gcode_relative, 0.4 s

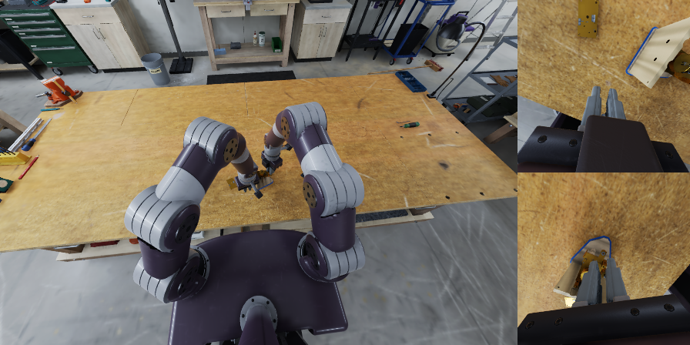R 482 -115 123, 3 -1 -100, -83 -55 -2, 13. L 398 10 114, 15 5 -99, 30 -95 0, 12. Base. Camera 12 -8 846, 54 -5 -84, -10 -99 0

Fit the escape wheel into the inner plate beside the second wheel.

T1 G91 G1 X0.2 Y1.0 Z-3.9 A0.0 B0.0 C0.0 S0.0
